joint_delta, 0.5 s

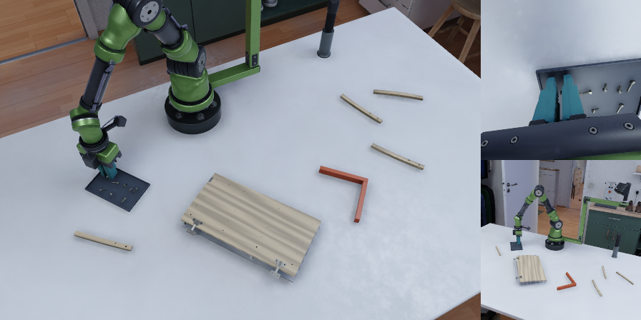R joints 42 25 -31 129 16 36 -51, 108 -297 15, 0 0 -100, 77 63 0, 11. Camera 854 -260 967, -53 26 -81, 45 90 0

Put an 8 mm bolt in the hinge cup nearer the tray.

R500499500501500498501498
